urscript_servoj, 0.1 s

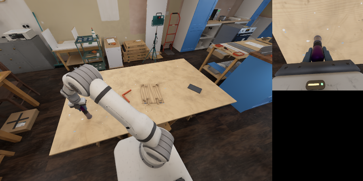R joints -43 49 84 0 47 -133, 518 424 149, 0 1 -100, -8 -100 -1, 35. Torso joints 554. Base. Head -19 48. Camera -1 125 824, 64 -21 -74, -32 -95 0
servoj([-0.7449, 0.8566, 1.4669, 0.0058, 0.8150, -2.3279])
rq_move(174)
set_torso([0.554])
set_base([0.000, 0.000, 0.0000])
set_head([-0.3237, 0.8364])

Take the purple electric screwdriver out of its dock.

servoj([-0.7459, 0.8404, 1.4640, 0.0002, 0.8357, -2.3229])
rq_move(254)
set_head([-0.3208, 0.8364])
